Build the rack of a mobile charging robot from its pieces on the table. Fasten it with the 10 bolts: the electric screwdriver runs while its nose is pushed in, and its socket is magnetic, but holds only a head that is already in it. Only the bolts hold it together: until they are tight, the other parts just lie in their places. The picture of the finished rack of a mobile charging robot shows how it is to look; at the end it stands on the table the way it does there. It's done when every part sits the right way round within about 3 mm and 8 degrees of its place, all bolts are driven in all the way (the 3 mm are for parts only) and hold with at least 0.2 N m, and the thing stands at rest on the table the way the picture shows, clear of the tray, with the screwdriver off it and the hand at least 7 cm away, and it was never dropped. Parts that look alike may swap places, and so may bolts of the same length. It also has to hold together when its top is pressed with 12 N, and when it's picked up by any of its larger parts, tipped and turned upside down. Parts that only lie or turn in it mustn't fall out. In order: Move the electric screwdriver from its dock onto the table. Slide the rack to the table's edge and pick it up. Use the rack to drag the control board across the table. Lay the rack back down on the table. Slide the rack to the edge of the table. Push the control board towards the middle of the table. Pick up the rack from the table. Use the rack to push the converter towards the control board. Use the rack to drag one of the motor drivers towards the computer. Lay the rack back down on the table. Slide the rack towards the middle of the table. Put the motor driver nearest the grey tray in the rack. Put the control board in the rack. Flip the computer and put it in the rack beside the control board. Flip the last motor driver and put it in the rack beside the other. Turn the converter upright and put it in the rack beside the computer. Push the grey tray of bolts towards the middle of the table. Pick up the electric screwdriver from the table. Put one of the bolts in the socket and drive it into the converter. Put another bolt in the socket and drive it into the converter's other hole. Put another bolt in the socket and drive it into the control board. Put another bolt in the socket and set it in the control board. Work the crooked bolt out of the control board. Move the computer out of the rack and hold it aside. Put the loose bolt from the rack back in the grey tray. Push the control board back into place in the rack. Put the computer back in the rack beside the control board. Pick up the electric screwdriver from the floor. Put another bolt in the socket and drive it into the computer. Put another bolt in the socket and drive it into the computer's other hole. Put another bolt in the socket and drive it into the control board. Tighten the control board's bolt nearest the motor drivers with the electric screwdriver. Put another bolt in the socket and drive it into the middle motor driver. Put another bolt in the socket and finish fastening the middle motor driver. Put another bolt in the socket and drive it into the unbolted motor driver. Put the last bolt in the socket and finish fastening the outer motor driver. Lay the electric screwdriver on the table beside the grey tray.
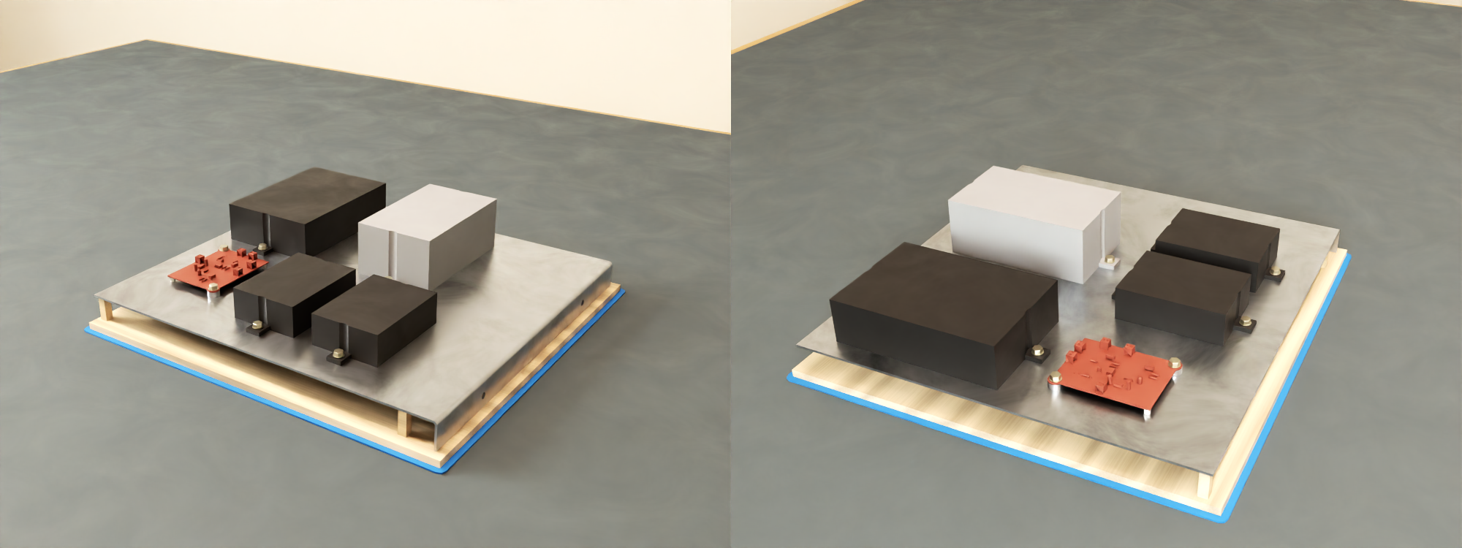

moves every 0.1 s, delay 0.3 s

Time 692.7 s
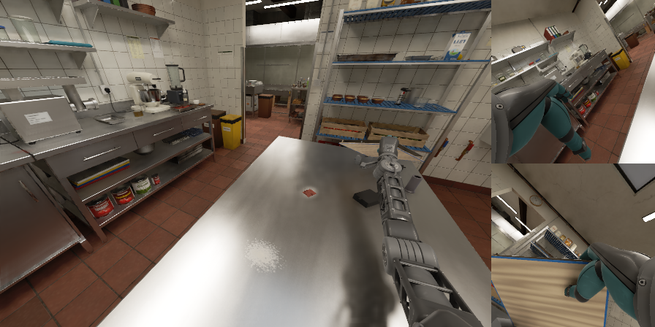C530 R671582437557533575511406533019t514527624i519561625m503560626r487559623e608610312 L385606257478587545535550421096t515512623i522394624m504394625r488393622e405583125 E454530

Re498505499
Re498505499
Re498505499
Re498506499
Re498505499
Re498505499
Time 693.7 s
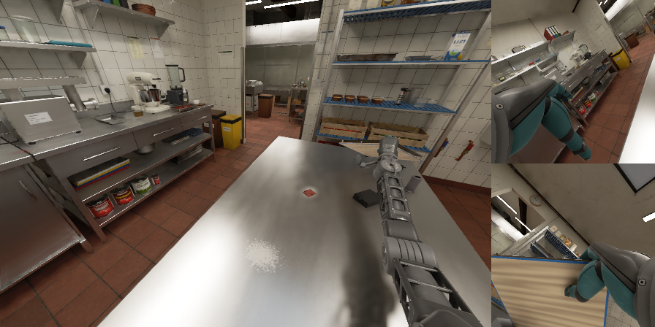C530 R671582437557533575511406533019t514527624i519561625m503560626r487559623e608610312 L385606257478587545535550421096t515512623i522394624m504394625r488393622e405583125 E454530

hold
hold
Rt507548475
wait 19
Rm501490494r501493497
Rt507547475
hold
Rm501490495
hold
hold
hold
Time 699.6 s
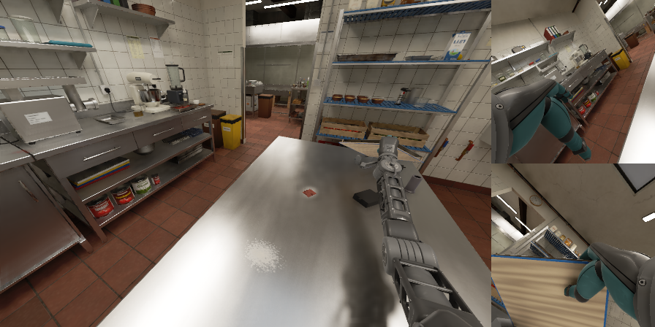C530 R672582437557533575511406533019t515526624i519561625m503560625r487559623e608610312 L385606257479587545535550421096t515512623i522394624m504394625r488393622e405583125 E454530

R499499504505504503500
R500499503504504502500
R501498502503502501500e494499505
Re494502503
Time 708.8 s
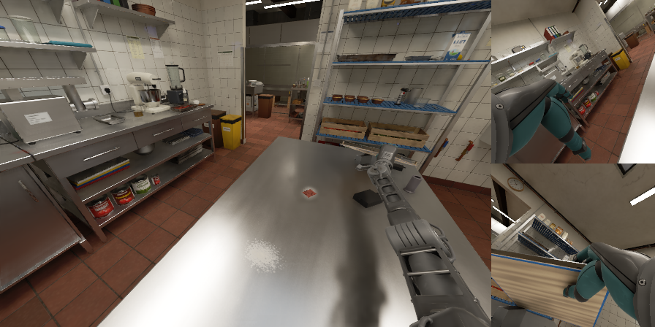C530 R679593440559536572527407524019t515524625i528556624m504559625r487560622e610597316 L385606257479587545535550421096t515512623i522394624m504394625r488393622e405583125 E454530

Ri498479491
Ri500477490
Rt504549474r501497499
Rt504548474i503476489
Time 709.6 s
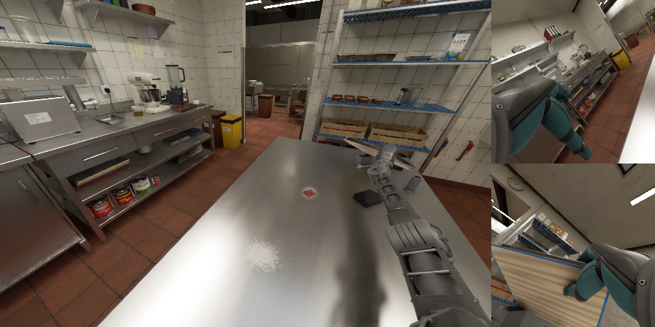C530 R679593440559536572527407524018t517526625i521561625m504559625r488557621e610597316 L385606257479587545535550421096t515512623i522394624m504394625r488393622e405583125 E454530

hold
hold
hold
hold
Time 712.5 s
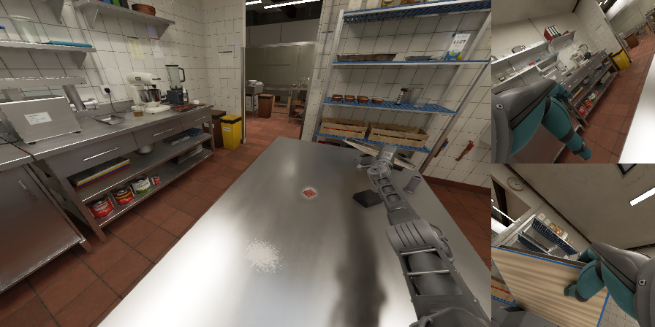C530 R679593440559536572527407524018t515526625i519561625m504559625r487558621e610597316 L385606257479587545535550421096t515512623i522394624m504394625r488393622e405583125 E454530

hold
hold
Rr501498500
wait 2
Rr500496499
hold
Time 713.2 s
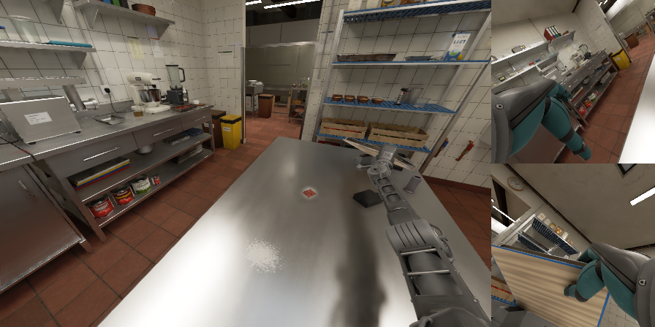C530 R679593440559536572527407524018t515527625i519561625m504559625r488558622e610597316 L385606257479587545535550421096t515512623i522394624m504394625r488393622e405583125 E454530

hold
hold
hold
hold
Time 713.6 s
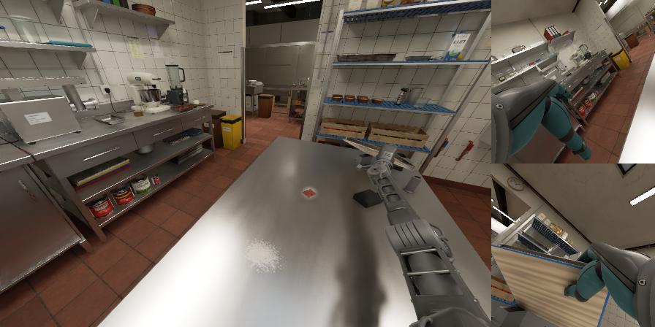C530 R679593440559536572527407524018t515527625i518561625m504559625r487558622e610597316 L385606257479587545535550421096t515512623i522394624m504394625r488393622e405583125 E454530

hold
Rt503548474
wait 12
Rt502548474
hold
hold
hold
hold
hold
hold
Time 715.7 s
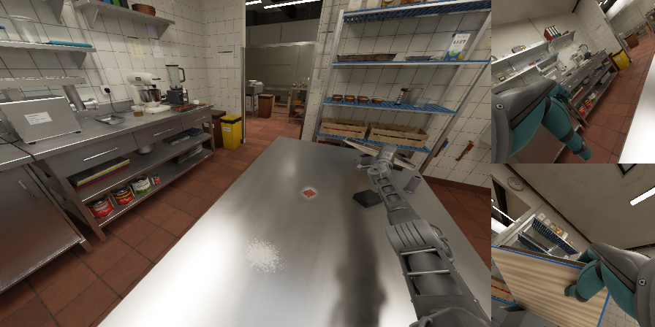C530 R679593440559536572527407524018t514527625i518561625m504559625r487558622e610597316 L385606257479587545535550421096t515512623i522394624m504394625r488393622e405583125 E454530

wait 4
Ri501477490
hold
Rt503548474i498478491
Ri493485494r501493498
Rt509550475i495487495r501491497
Rt509550474i500482492
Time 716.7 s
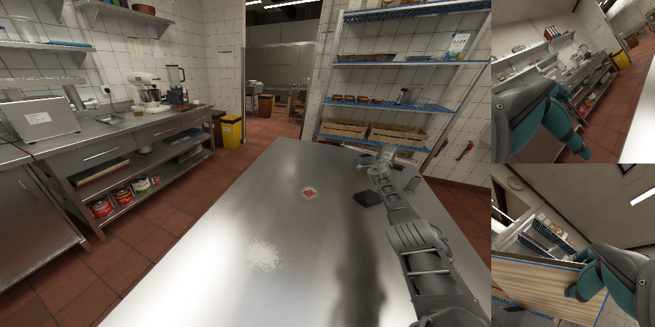C530 R679593440559536572527407524018t512524624i528556624m504559625r487561623e610597316 L385606257479587545535550421096t515512623i522394624m504394625r488393622e405583125 E454530

Rt507549474i498480491
Rt507549474
hold
Rt508549474
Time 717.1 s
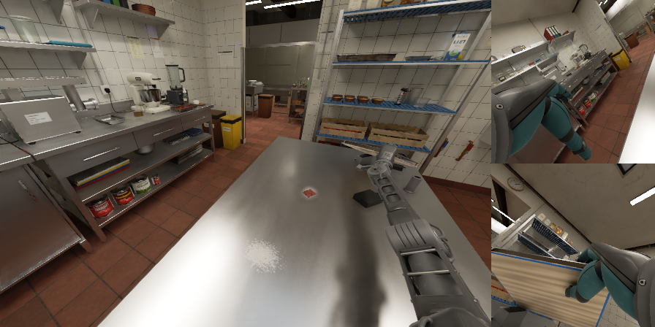C530 R679593440559536572527407524019t512526624i523559625m504560625r487560623e610597316 L385606257479587545535550421096t515512623i522394624m504394625r488393622e405583125 E454530

hold
Rt508549474
hold
Rt508549474
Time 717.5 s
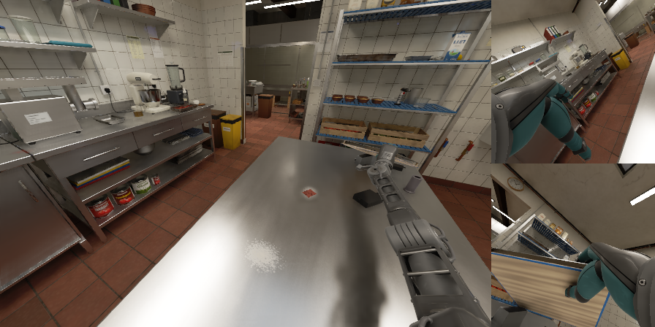C530 R679593440559536572527407524019t513526624i523559625m504560625r487560623e610597316 L385606257479587545535550421096t515512623i522394624m504394625r488393622e405583125 E454530

hold
hold
Ri497479491
hold
Rt508549474
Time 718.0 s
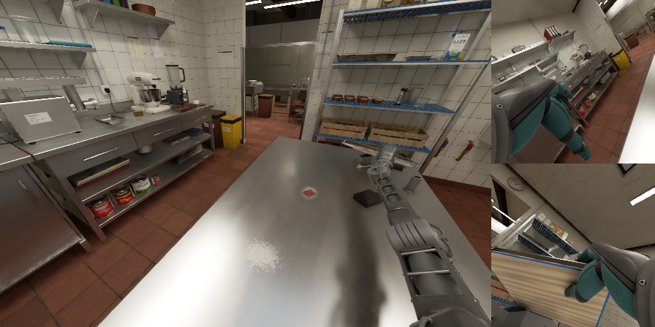C530 R679593440559536572527407524019t514526624i523560625m504560625r487559623e610597316 L385606257479587545535550421096t515512623i522394624m504394625r488393622e405583125 E454530

hold
hold
hold
Ri495479490
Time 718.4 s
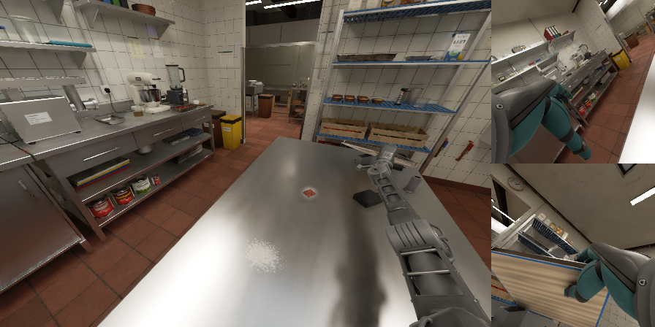C530 R679593440559536572527407524019t515526625i525559625m504559625r487559622e610597316 L385606257479587545535550421096t515512623i522394624m504394625r488393622e405583125 E454530

Rt508550473
hold
hold
Ri492479490
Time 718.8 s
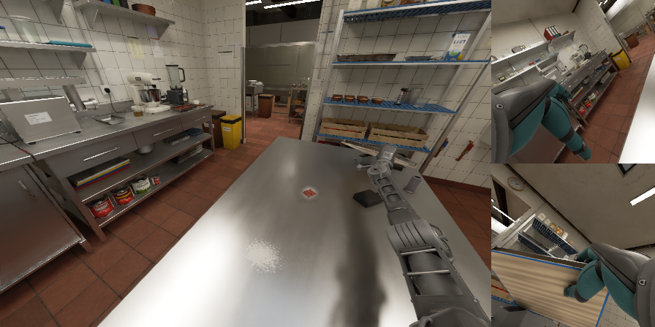C530 R679593440559536572527407524019t516525625i527559625m504559625r488559622e610597316 L385606257479587545535550421096t515512623i522394624m504394625r488393622e405583125 E454530

hold
Ri493478490
hold
hold
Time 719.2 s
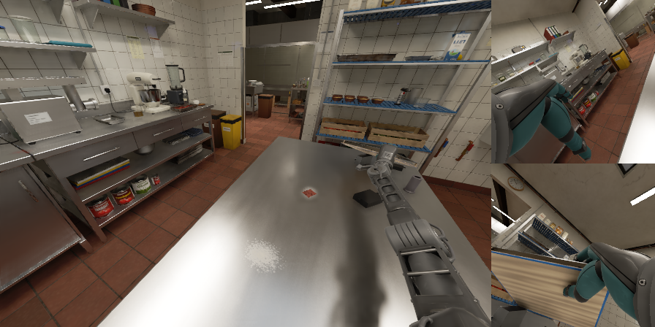C530 R679593440559536572527407524019t516526625i526559625m504559625r488559622e610597316 L385606257479587545535550421096t515512623i522394624m504394625r488393622e405583125 E454530

Rr500497499
R501497501500500500500i504474489r500499500
Rt503547474i504473488
R500498501t502547474i503472488
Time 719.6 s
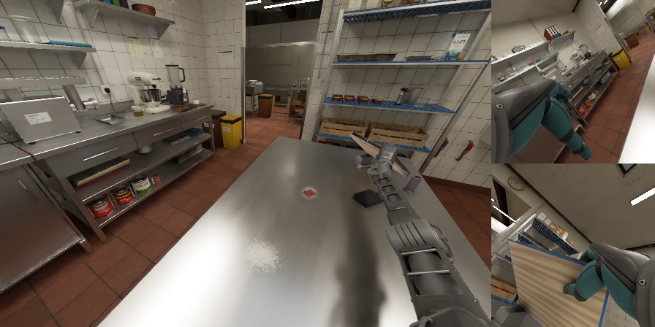C530 R679593440559536572527407524017t520529624i516563626m503559625r488554621e610597316 L385606257479587545535550421096t515512623i522394624m504394625r488393622e405583125 E454530

Rt502547474i499472487r500499500
Rr500498499
hold
Rt502547474
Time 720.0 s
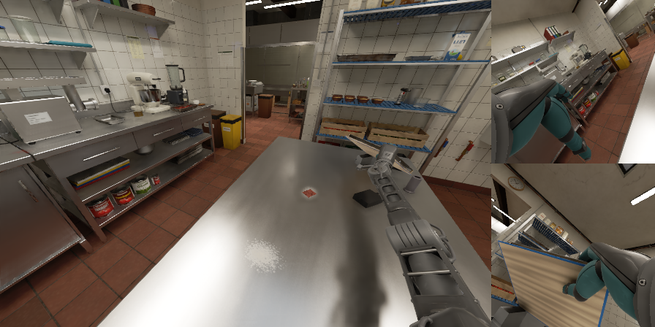C530 R679593440559536572527407524018t519528624i520563626m504560625r487556622e611597316 L385606257479587545535550421096t515512623i522394624m504394625r488393622e405583125 E454530

Ri497473488r501496499
hold
hold
hold
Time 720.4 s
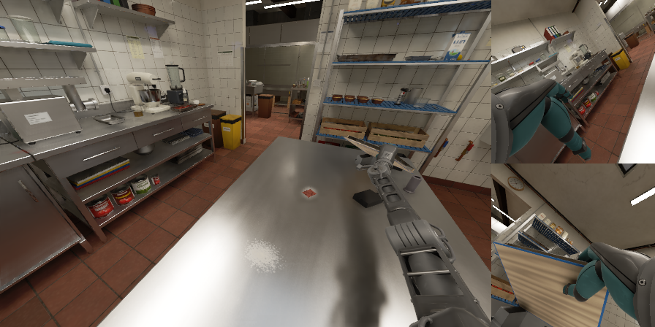C530 R679593440559536572528407524018t518528624i522563626m504560625r487557622e610597316 L385606257479587545535550421096t515512623i522394624m504394625r488393622e405583125 E454530

Rt502547474
hold
hold
hold
hold
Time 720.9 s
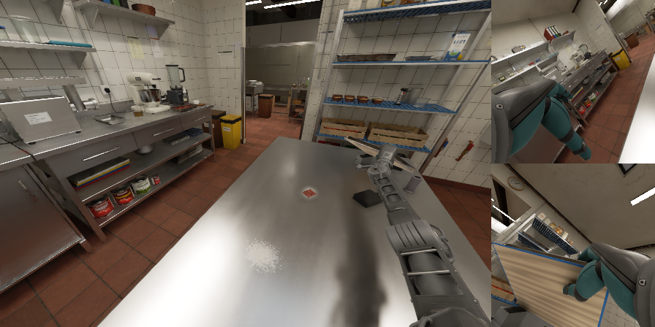C530 R679593440559536572527407524018t518528624i523562626m504560625r488557622e610597316 L385606257479587545535550421096t515512623i522394624m504394625r488393622e405583125 E454530

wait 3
Rt502547474i497473487
hold
hold
Ri500473488r500497499
Rr500498499
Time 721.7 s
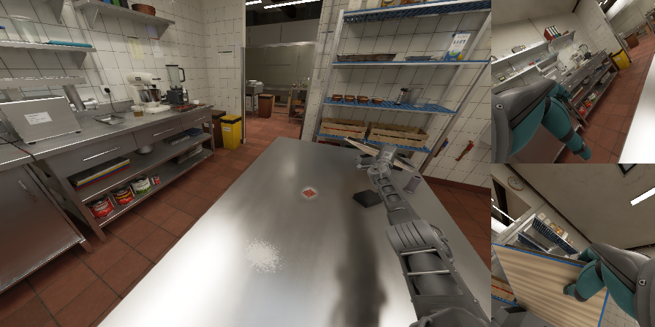C530 R679593440559536572527407524018t517528624i522562626m504560625r488557622e610597316 L385606257479587545535550421096t515512623i522394624m504394625r488393622e405583125 E454530

Rt502547474
Rr501496498
Rr501493497
hold
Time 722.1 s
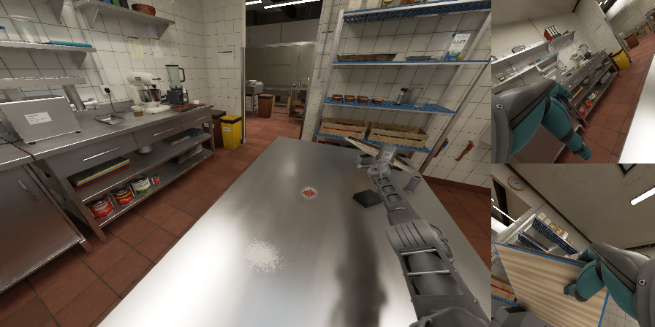C530 R679593440559536572528407524018t517528624i522562626m504560625r487557622e610597316 L385606257479587545535550421096t515512623i522394624m504394625r488393622e405583125 E454530

Rr501494498
R501498500501500499500
R500497499503501498500
R499497499505501497500
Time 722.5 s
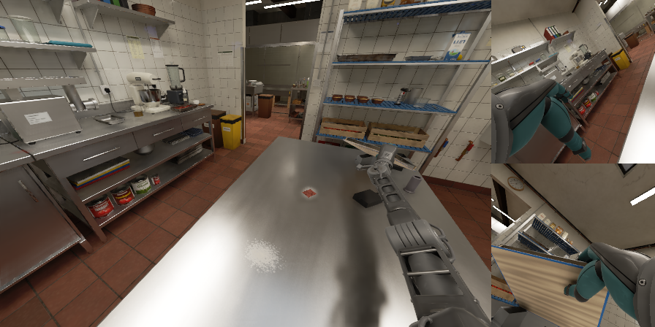C530 R679593440559536572527407524018t516528624i523562626m504560626r488558622e610597316 L385606257479587545535550421096t515512623i522394624m504394625r488393622e405583125 E454530

R498496499506501497500m501489495
R499496498506501496500t504547475
R499495498506501496500r500492497
R500496498506501496500
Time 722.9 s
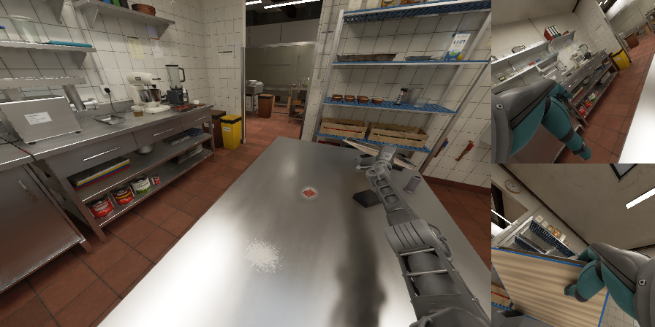C530 R678593440561531573525405519019t515528624i523562626m504561626r488559623e610597316 L385606257479587545535550421096t515512623i522394624m504394625r488393622e405583125 E454530

R500495498506501496500
R502494496505502496500r501490496
R506494495504502497500t506548475
R509495493504502498500
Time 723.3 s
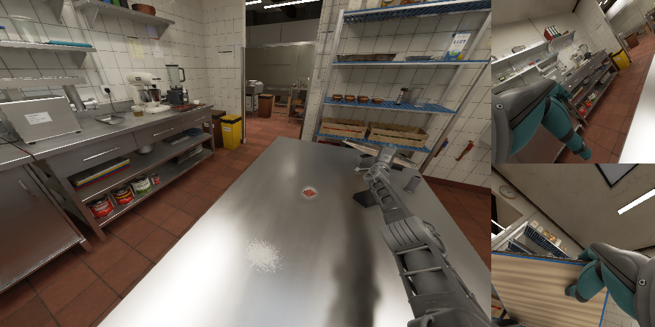C530 R678593439563523574521403513019t514527624i523561626m505561626r487560623e608597317 L385606257478587545535550421096t515512623i522394624m504394625r488393622e405583125 E454530

R510496493504503498500t507548475
R508496495503502498500
R506496497501501499500
R504496500500501500500t508548475
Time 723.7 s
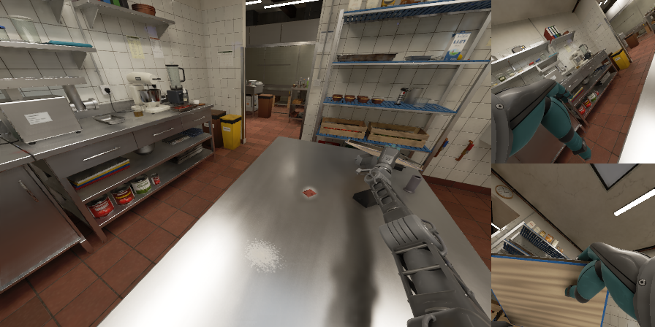C530 R680592437565521573520403510019t513526624i523560626m505560626r487560623e608596318 L385606257479587545535550421096t515512623i522394624m504394625r488393622e405583125 E454530

R503496501499500501500
R502496502498500502500
R501498503497499502500t508548475
R501500503497499502500
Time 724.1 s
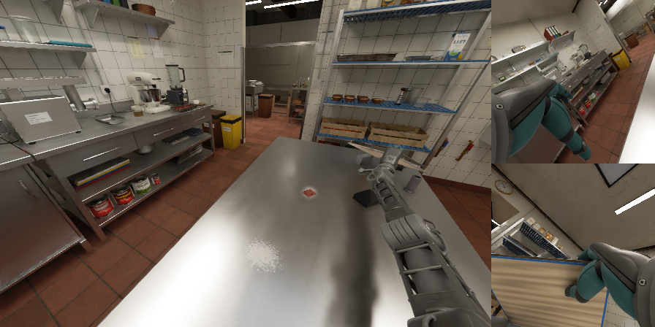C530 R683593436566524571522403513019t513526624i523560626m505560626r487560623e608595318 L385606257479587545535550421096t515512623i522394624m504394625r488393622e405583125 E454530

R501500504497499502500
R501499503497499502500i497474487r501492497
hold
R500498501r501494498
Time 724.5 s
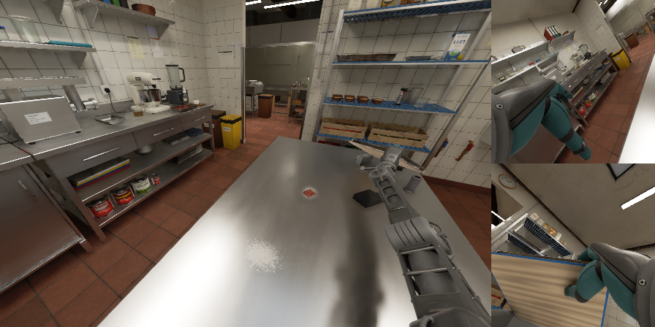C530 R684593437564531570526405518019t515527624i523561626m505560626r487558622e610596316 L385606257479587545535550421096t515512623i522394624m504394625r488393622e405583125 E454530

R500498501i500474488
Rr501496499
hold
Rr501497499
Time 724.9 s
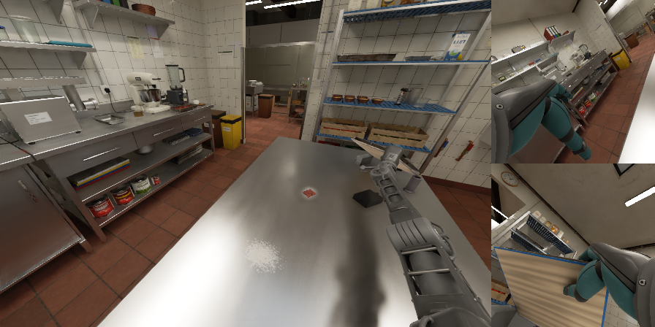C530 R684593437563534570527406521018t517527624i519562626m505559625r488556622e611596316 L385606257479587545535550421096t515512623i522394624m504394625r488393622e405583125 E454530

Rm500490495
Rt504547475
hold
hold
hold
Rt504547475
hold
hold
Rt503547475
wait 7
Rt503547475
hold
hold
hold
hold
Rt502547475
hold
hold
Rr500496498
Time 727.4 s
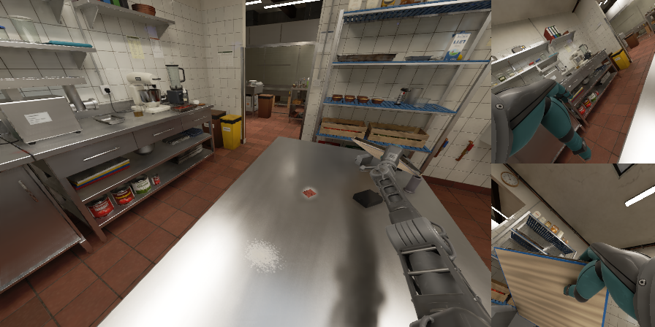C530 R684593437563534570527406521018t516527624i519562626m504559625r488557622e611595316 L385606257479587545535550421096t515512623i522394624m504394625r488393622e405583125 E454530

hold
hold
Rr500495498
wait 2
Ri501473487
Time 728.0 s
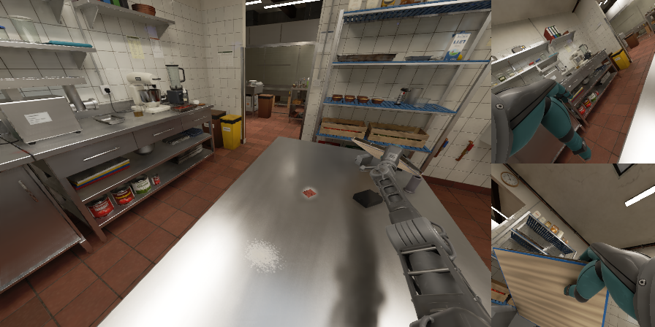C530 R684593437563534570528406521018t516527624i519562626m504560625r487557622e611595316 L385606257479587545535550421096t515512623i522394624m504394625r488393622e405583125 E454530

hold
hold
hold
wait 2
Rt502547476
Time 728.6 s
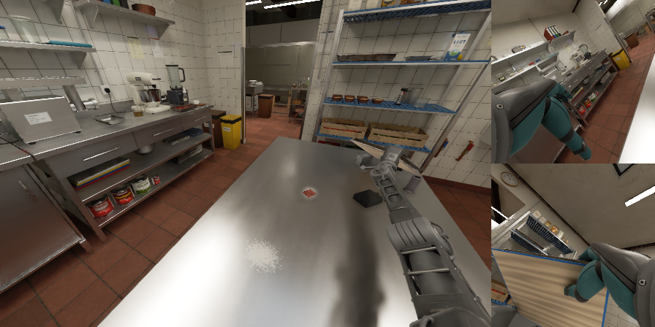C530 R684593437563534570527406520019t516527624i521562626m504560625r487557622e611595316 L385606257479587545535550421096t515512623i522394624m504394625r488393622e405583125 E454530

Rr501495498
hold
hold
hold
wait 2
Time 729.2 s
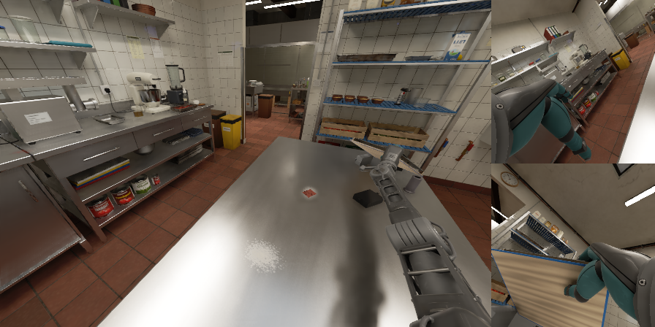C530 R684593437563534570527406520019t515527624i521562626m504560625r487557622e611595316 L385606257479587545535550421096t515512623i522394624m504394625r488393622e405583125 E454530

hold
hold
hold
hold
hold
hold
hold
hold
hold
hold
hold
hold
hold
hold
hold
Rt503547476
hold
hold
hold
hold
hold
hold
hold
hold
hold
hold
Ri499473487
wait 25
R500498501500500500500i499472486
R500498501498499502500
R501498501496498504500
R502498501495497504500
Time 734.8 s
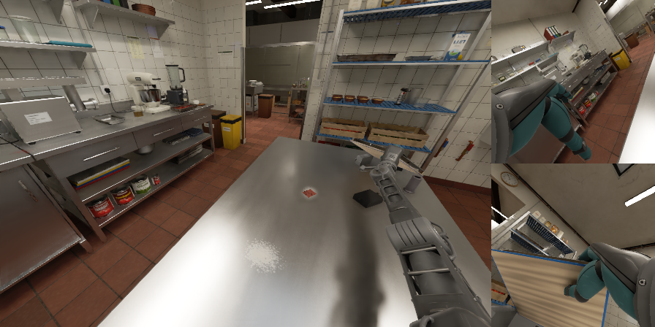C530 R684593437563534570527406520019t515527624i521562626m504560625r487557622e611595316 L385606257479587545535550421096t515512623i522394624m504394625r488393622e405583125 E454530

R501498501494497504500m501491496r501496499
R500498501494497504500i500473487
R500498501495497505500
R501498500495497505500r500498499
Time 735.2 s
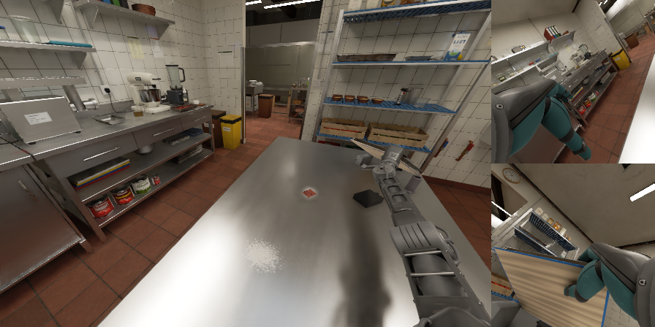C530 R684594437560540569531408525018t515527624i519561625m504559625r487556622e612597314 L385606257479587545535550421096t515512623i522394624m504394625r488393622e405583125 E454530

R501498500495498504500
Rt503549475m500493497
R500500502498499501500
hold
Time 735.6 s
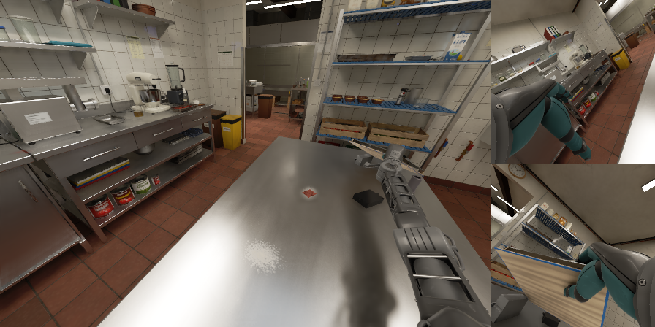C530 R684594437555548568536413533019t515525625i522560625m504558624r488556622e613599313 L385606257479587545535550421096t515512623i522394624m504394625r488393622e405583125 E454530

hold
hold
Rt504549475
Rm500493498
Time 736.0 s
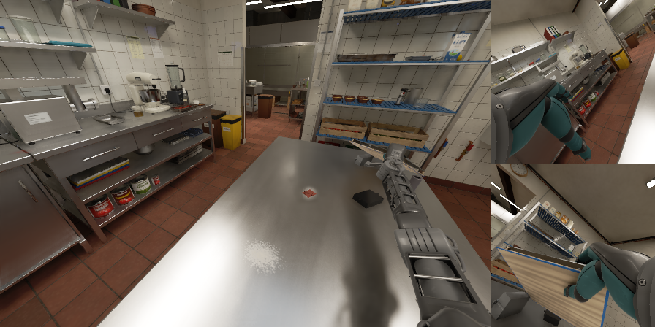C530 R684594437554550568537414534018t515525625i522560625m504558624r488556621e614599313 L385606257479587545535550421096t515512623i522394624m504394625r488393622e405583125 E454530

hold
R500500502
hold
R501500502496498503500
R501500502494497504500
R501500502493497505500m501494498
R500502502493496506500
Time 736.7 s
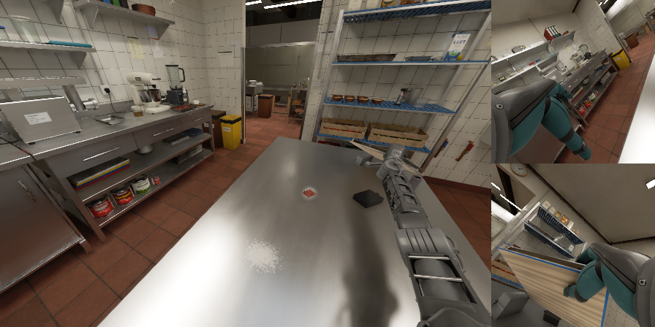C530 R684593437554550568537414534018t516525625i522560625m504558624r488556621e614599313 L385606257479587545535550421096t515512623i522394624m504394625r488393622e405583125 E454530

R499503502492496507500
R498504502492496507500t502547475i498472486m500492497
R498503501493496505500i498470486m500490496
R499504501
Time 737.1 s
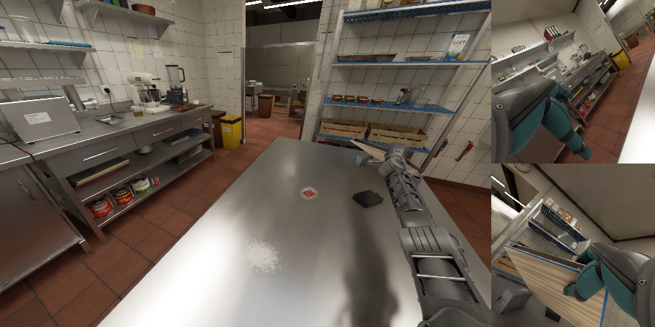C530 R684593436551555566539417539018t517527625i521562625m504559625r488556621e615597312 L385606257479587545535550421096t515512623i522394624m504394625r488393622e405583125 E454530

R499504501493497499500
R500504501
Rt503544476
hold
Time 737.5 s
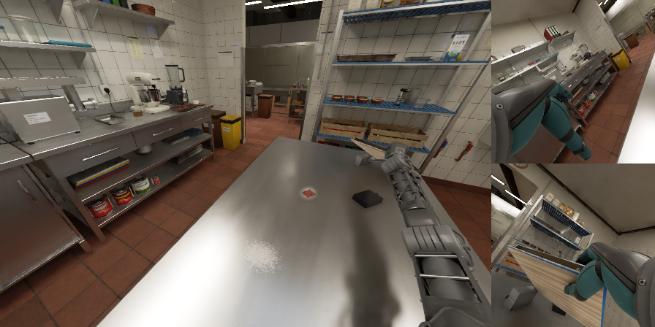C530 R683593437544560567546421541019t516529624i520565626m503562625r487559622e616595311 L385606257479587545535550421096t515512623i522394624m504394625r488393622e405583125 E454530

hold
Rm502486495
Rt503543477
hold
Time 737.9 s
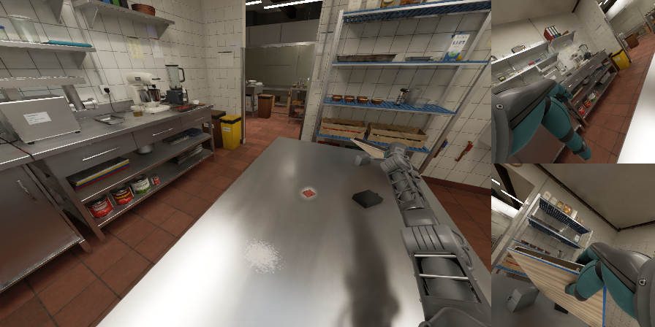C530 R683593437542561567549422539019t515530624i520565626m503563626r487560622e616596312 L385606257479587545535550421096t515512623i522394624m504394625r488393622e405583125 E454530

hold
hold
hold
hold
hold
